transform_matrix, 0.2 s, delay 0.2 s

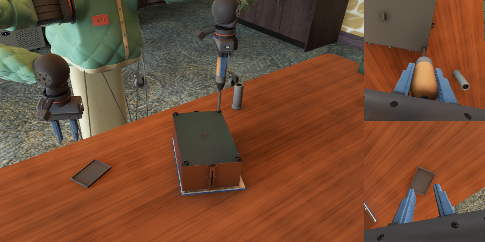R 658 -378 210, -1 1 -100, -47 -88 -1, 34. L 692 158 287, 0 -1 -100, -87 50 0, 35. Camera 1476 -539 791, -68 46 -57, 56 83 0
right matrix: 0.881 -0.473 -0.009 0.658 -0.472 -0.881 0.011 -0.378 -0.013 -0.006 -1.000 0.210; gripper: 0.034
left matrix: -0.501 -0.865 -0.004 0.692 -0.865 0.501 -0.008 0.158 0.009 0.000 -1.000 0.287; gripper: 0.035

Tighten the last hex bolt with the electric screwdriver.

right matrix: 0.881 -0.472 -0.009 0.659 -0.472 -0.881 0.012 -0.378 -0.014 -0.006 -1.000 0.210
left matrix: -0.501 -0.865 -0.009 0.692 -0.865 0.501 -0.010 0.158 0.013 0.003 -1.000 0.284; gripper: 0.025
